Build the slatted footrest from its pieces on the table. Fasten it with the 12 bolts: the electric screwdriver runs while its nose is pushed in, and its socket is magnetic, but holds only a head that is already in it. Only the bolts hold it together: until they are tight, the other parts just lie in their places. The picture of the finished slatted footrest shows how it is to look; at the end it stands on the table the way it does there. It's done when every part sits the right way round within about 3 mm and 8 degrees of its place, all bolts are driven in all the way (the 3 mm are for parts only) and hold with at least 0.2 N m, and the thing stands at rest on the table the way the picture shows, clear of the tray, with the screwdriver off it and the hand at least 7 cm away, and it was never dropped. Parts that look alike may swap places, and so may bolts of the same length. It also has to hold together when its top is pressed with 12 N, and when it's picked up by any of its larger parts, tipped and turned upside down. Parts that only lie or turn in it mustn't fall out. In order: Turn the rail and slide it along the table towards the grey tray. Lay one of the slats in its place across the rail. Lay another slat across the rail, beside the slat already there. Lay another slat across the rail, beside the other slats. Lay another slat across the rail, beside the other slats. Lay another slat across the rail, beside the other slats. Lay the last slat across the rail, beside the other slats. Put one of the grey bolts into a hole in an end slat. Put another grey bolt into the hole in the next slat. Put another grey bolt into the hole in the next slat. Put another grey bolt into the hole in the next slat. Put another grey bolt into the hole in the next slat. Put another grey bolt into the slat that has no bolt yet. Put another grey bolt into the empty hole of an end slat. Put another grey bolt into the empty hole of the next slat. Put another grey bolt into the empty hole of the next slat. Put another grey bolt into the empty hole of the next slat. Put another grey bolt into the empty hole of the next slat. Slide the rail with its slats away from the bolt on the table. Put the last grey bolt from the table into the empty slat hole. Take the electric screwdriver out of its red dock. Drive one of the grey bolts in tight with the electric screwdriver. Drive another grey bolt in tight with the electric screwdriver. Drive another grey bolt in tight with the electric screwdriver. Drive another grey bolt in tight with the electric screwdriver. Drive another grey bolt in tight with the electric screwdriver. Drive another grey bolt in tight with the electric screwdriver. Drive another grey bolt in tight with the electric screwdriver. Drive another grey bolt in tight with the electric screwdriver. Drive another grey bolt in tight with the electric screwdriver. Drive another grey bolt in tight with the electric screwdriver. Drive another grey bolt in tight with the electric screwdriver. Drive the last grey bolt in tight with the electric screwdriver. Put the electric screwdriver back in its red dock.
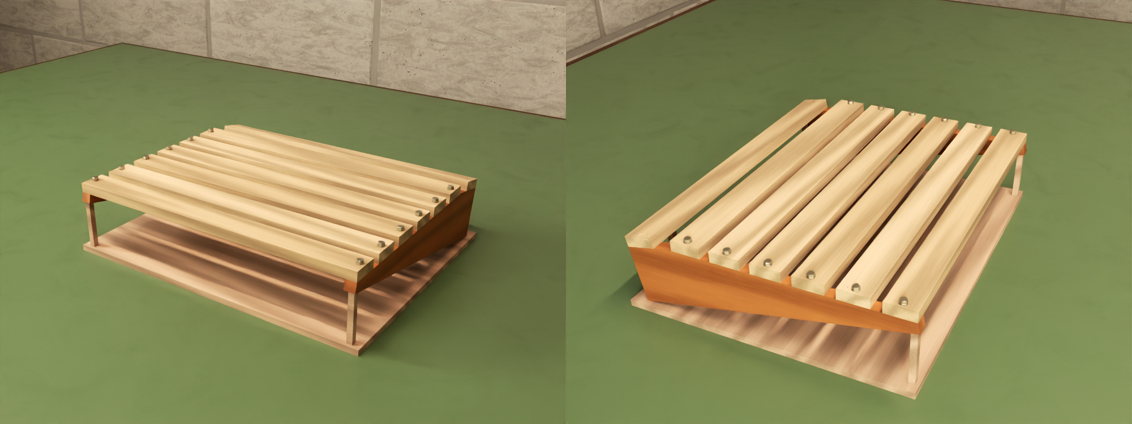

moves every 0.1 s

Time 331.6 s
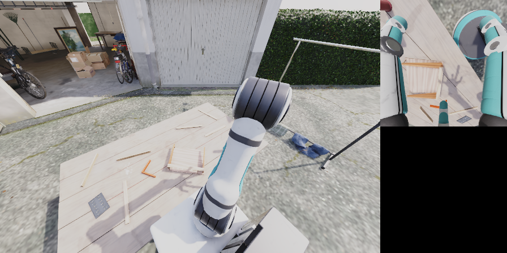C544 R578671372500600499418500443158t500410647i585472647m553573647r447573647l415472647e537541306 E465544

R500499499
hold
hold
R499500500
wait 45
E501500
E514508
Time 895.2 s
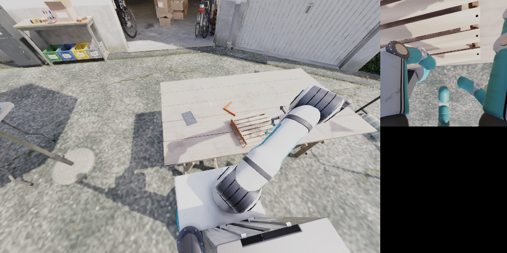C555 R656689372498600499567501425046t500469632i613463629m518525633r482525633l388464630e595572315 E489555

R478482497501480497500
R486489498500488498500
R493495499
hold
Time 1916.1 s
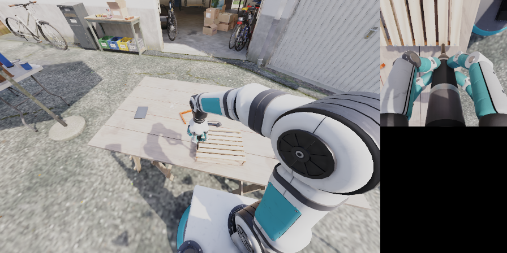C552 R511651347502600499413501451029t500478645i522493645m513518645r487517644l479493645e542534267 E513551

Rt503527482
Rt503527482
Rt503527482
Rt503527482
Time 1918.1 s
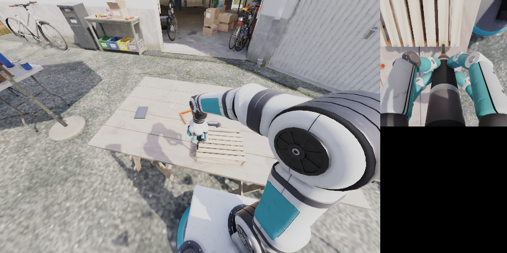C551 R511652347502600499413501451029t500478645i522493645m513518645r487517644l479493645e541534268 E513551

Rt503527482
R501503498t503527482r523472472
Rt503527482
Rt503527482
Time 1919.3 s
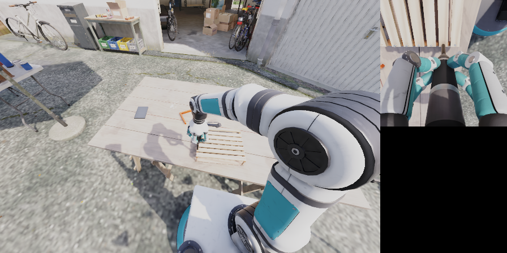C551 R511652347502600499413501451029t500478645i522493645m513518645r487518644l479493645e541534268 E513551

Rt503527482
Rt503527482
Rt503527482
Rt503527482
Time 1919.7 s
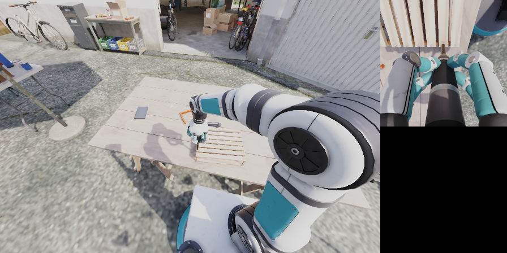C551 R511652347502600499413501451029t500478645i522493645m513518645r487518644l479493645e541534268 E513551

Rt503527482
R501503498t503527482
Rt503527482
Rt503527482
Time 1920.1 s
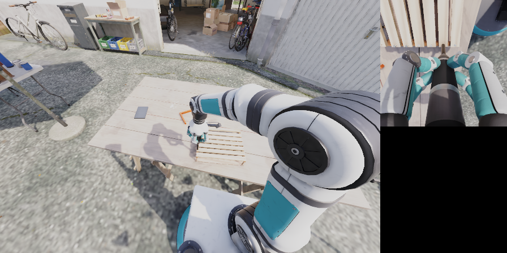C551 R511652347502600499413501451029t500478645i522493645m513518645r487518644l479493645e541534268 E513551

R501503499t503527482
Rt503527482
Rt503527482
Rt503527482i464517470
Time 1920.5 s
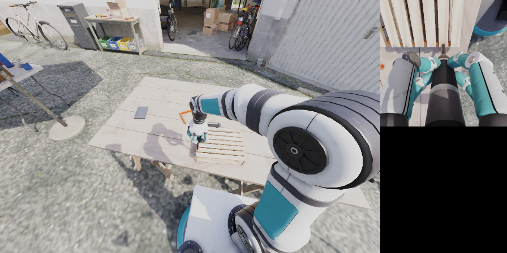C551 R511653347502600499413501451029t500478645i522493645m513518645r487518644l479493645e541534268 E513551

R501503498t503527482
Rt503527482i463517469r522472472
Rt503527482
Rt503527482
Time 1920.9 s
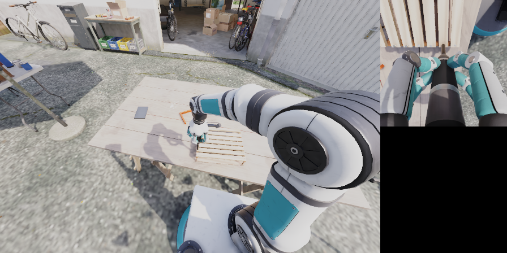C551 R511653347502600499413501451029t500478645i522493645m513518645r487518644l479493645e541534268 E513551

R501503498t503527482
Rt503527482
Rt503527482
Rt503527482
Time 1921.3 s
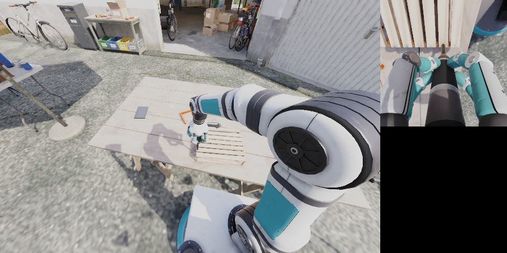C551 R511653347502600499413502451029t500478645i522492645m514518645r488518644l479494645e541534268 E513551

Rt503527482i465517471m478466468r521471472
Rt503527482i465520471m476469469l530504479
Rt503527482i465520471r518470473
Rt503527482i464520470m477468469
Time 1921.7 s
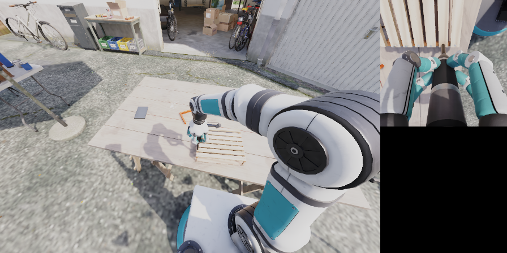C551 R511653347502600499413501450029t500478645i522492645m515518645r489518644l480494644e541534268 E513551

Rt503527482i463519469m477467468
Rt503527482i463519468m477466467
Rt503527482i462519467
Rt503527482
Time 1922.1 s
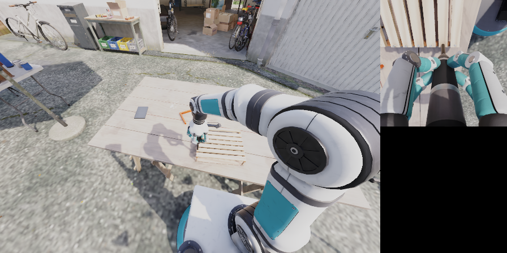C551 R511653347502600499413501451029t500478645i522492645m514518645r488518644l480493644e541534268 E513551

Rt503527482i463519468
Rt503527482
R501501499t503527482
R501497499t503527482
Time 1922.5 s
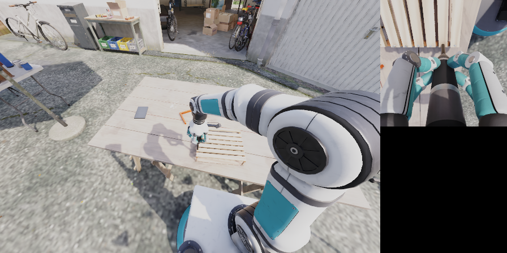C551 R511653347502600499413501451029t500478645i522493645m514518645r487517644l480493644e541534268 E513551

R501494499t503527482
R501495499t503527482i462518467m478465466
R500495499t503527482i461518466m478465465l531508479
R498494496503500498500t503527482
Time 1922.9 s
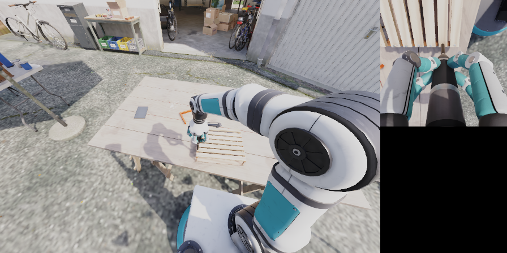C552 R511652347502600499413501451029t500478645i522493645m513519645r487517644l479493645e542534267 E513551

R499495494504500499500t503527482i462518467m478464464
R505495495502500504500t503527482i463517467
R509496501498500507500t503527482i462517467l531509479
R504496507493501503500t503527482i462517466m479464466r523472473
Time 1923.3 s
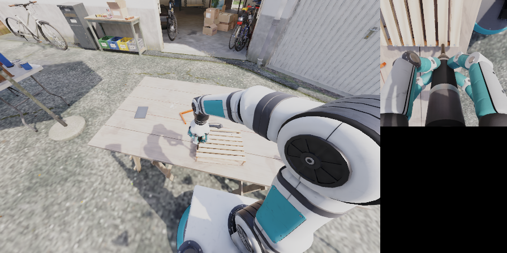C551 R512651346499600501413499451029t500478645i522494645m512519644r486517644l479492645e543533265 E513551

R497498508492500497500t503527482l530510478
R493498502498500494500t503527482i462516467
R494497494504500495500t503527482m479464465
R500496493504500500500t503527482r523472472
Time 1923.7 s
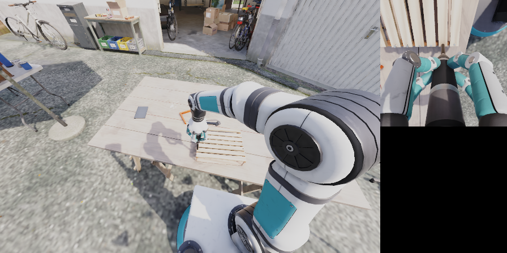C552 R510651347505600497413503451029t500478645i522493645m512519645r486517644l479493645e541534268 E513551

R504496498502500503500t503527482i462516466
R505498503t503527482m480464466
R502498506t503527482
R501498508t503527482i462516467l530510479
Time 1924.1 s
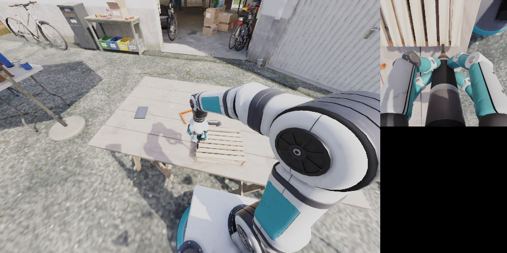C552 R511650348502600499413501451029t500478645i522493645m512519645r486517644l479493645e542534268 E513551

R501498508t503527482
Rt503527482
Rt503527482
Rt503527482
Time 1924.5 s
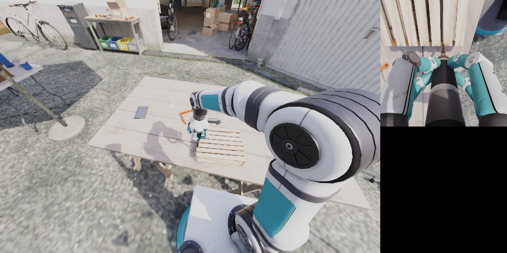C552 R511650350502600499413501451029t500478645i522493645m513519645r486517644l479493645e541535269 E513551

R501498499t503527482r524472473l530511479
Rt503527482
Rt503527482l530511478
Rt503527482i462516468m480464467r523472472
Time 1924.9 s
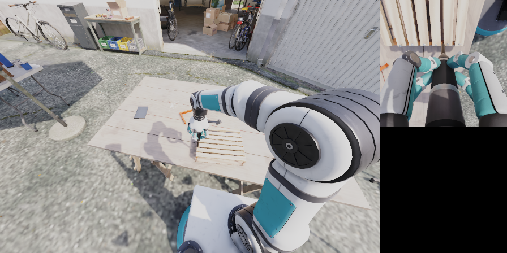C552 R511650351502600499413501451029t500478645i522493645m513519645r487518644l479493645e541535270 E513551

Rt503527482
Rt503527482
Rt503527482
Rt503527482
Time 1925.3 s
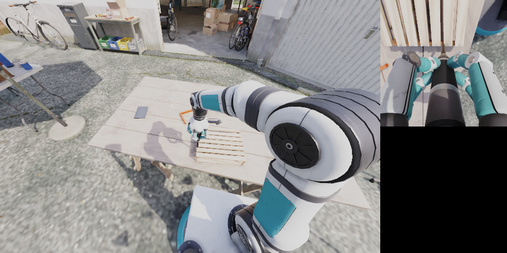C552 R511650351502600499413501451029t500478645i522493645m513518645r487518644l479493645e541535270 E513551

Rt503527482
Rt503527482
Rt503527482
Rt503527482
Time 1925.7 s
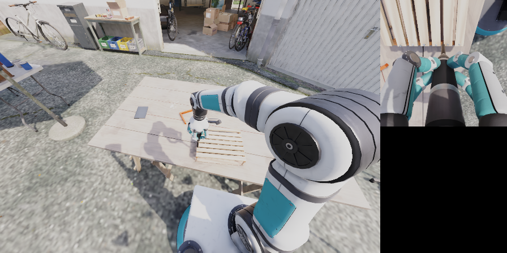C552 R511650351502600499413501451029t500478645i522493645m513518645r487518644l479493645e541535270 E513551

R501496499t503527482
R501494501t503527482
R502493505t503527482
R503493508t503527482
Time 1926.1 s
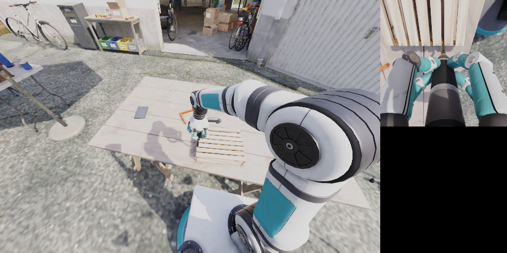C552 R511649352502600499413501451029t500478645i522493645m513518645r487518644l479493645e541535270 E513551

R503495510t503527482
R502498509t503527482
R501500505t503527482
R501499502t503527482i462516468
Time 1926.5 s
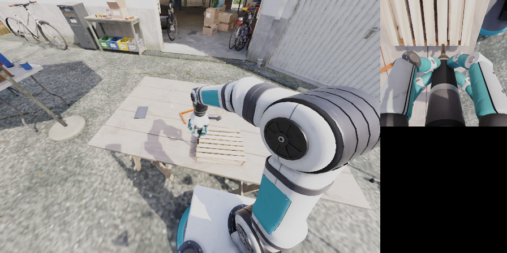C552 R512649355502600498413501451029t500478645i522493645m513518645r487518644l479493645e541536272 E513551

Rt503527482
Rt503527482
Rt503527482
Rt503527482
Rt503527482
Rt503527482
Rt503527482
Rt503527482
Rt503527482
Rt503527482
Rt503527482
Rt503527482
Rt503527482
Rt503527482r523472473
Rt503527482
R500499499t503527482
R500501499t503527482
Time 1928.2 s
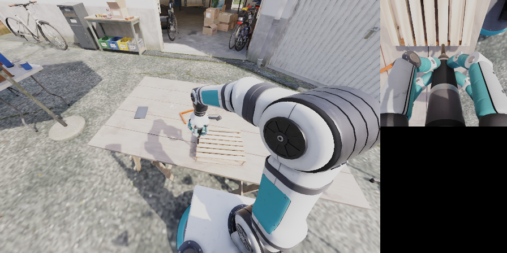C552 R512649356502600499413501451029t500478645i522493645m513518645r487518644l479494645e541536273 E513551

R501501500t503527482
R501500501499500500500t503527482
R500498500t503527482l530510478
R499498499t503527482m480465467
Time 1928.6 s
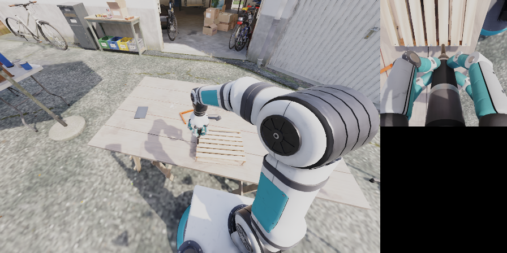C552 R512650356502600498413501451029t500478645i522493645m513518645r487518644l479494645e540536274 E513551

R499498497t503527482
R499498496t503527482
R501498495t503527482
R502498496t503527482m480464467
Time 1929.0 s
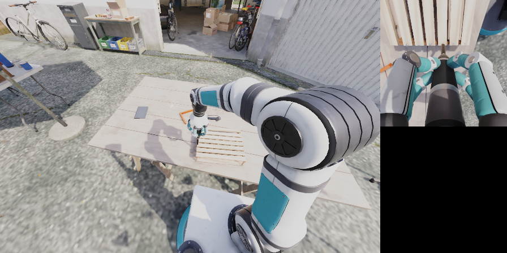C552 R511650356502600498413501451029t500478645i522493645m513518645r487518644l479494645e540536273 E513551

R504498498t503527482
R504498499t503527482
R503498501t503527482i463516468m480465467
R502499502t503527481
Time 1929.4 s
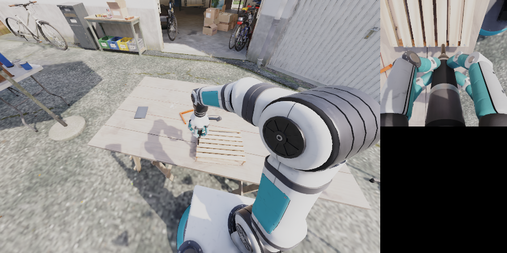C552 R512650355502600498413501451029t500478645i522493645m513518645r487518644l479494645e541536273 E513551

R500499502t503527482
R499499501t503527482
R497499500t503527482
R497498498t503527482
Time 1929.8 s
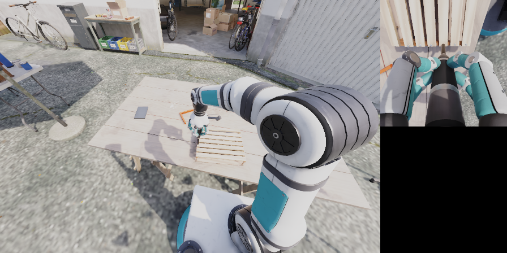C552 R512650356502600498413501451029t500478645i522493645m513518645r487518644l479494645e540536274 E513551

R498499496t503527482
R499498496t503527482i463516469
R501498495t503527482m479464466
R503498495500500501500t503527482i463516468
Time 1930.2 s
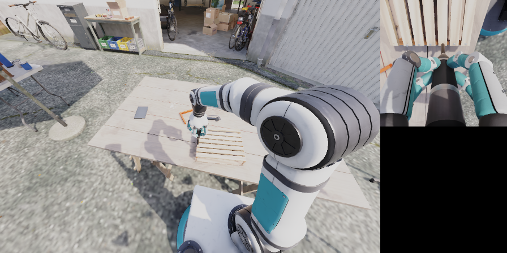C552 R511650355503600498413501451029t500478645i522493645m513518645r487518644l479494645e540536273 E513551

R504497497t503527482i462516467r523472472
R504497499t503527482
R502497501t503527482m480465467l531509478
R500498502t503527482m480465468
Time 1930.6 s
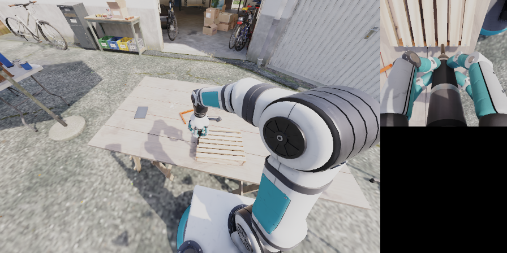C552 R512650355502600498413501451029t500478645i522493645m513518645r487518644l479494645e541536273 E513551

Rt503527482i463516469
Rt503527482
Rt503527482
Rt503527482
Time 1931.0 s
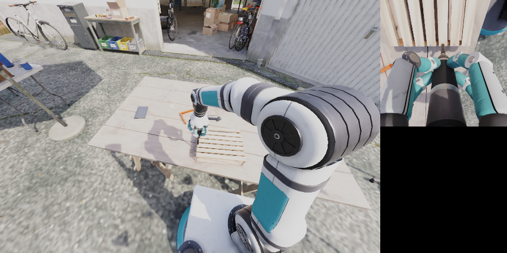C552 R512650356502600498413500451029t500478645i522493645m514518645r487518644l479494645e540536274 E513551

Rt503527482
Rt503527482
Rt503527482
Rt503527482
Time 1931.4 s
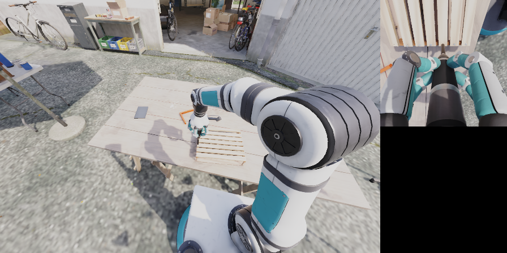C552 R512650356502600498413500451029t500478645i522493645m514518645r487518644l479494645e540536274 E513551

R501499499t503527482
R501500499t503527482
R501501499t503527482i463517469
R501502499t503527482
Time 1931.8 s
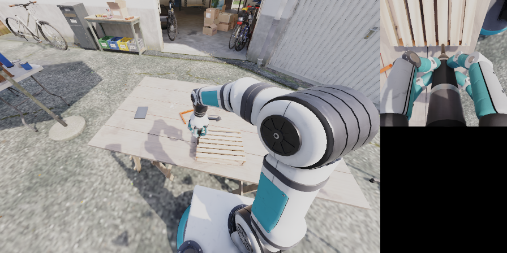C552 R512651356502600498413500451029t500478645i522493645m514518645r487518644l479494645e540536274 E513551

R501503499t503527482l531508479
R500503499t503527482m480466469
R500503499t503527482
Rt503527482i464517470m480465468
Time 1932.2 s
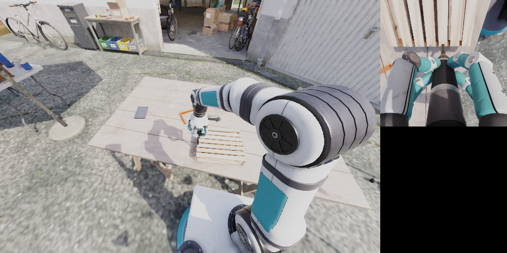C551 R512651356502600498413500451029t500478645i522493645m514518645r487518644l479494645e540537275 E513551

Rt503527482
Rt503527482
R501502499t503527482m480466469
Rt503527482
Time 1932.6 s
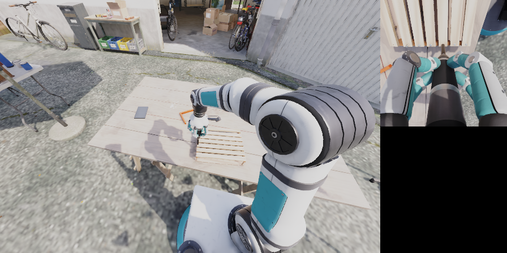C551 R512651356502600498413500451029t500478645i522493645m514518645r487518644l479494645e540537275 E513551

Rt503527482
R501502499t503527482m480466468
Rt503527482
R501502498t503527482
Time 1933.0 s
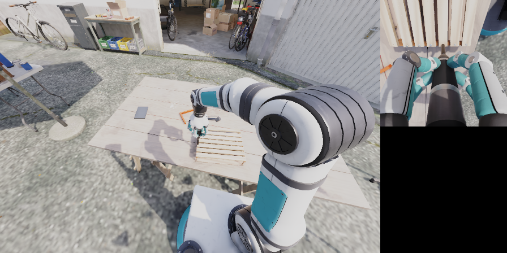C551 R512652356502600498413500451029t500478645i522493645m514518645r487518644l479494645e540537275 E513551

Rt503527482
R501503498t503527482i464517469
Rt503527482
Rt503527482
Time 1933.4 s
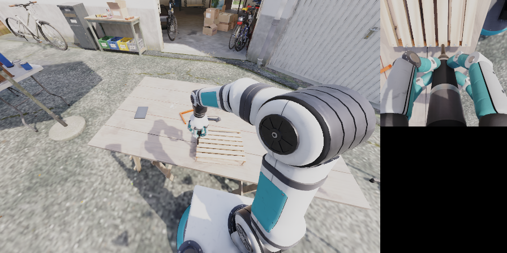C551 R512652356502600498413501451029t500478645i522493645m514518645r487518644l479494645e540537275 E513551

R501502499t503527482m479466468
Rt503527482
R501503499t503527482
Rt503527482
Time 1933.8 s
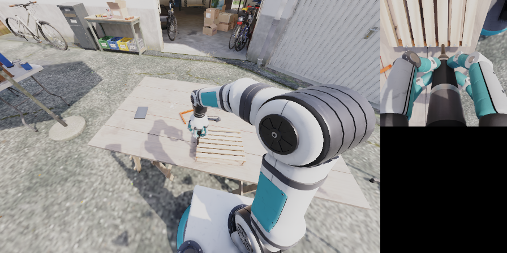C551 R512652356502600498413501451029t500478645i522493645m514518645r487518644l479494645e540537275 E513551

Rt503527482r522471472
Rt503527482
Rt503527482
Rt503527482
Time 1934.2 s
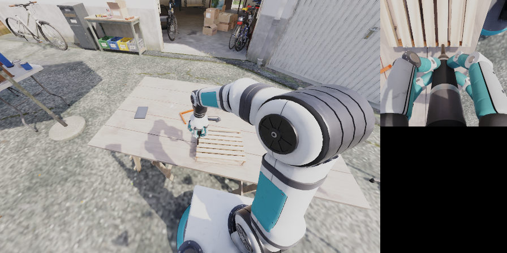C551 R512652356502600498413500451029t500478645i522493645m513518645r487518644l479494645e540537275 E513551

Rt503527482
Rt503527482
Rt503527482
R500502499t503527482
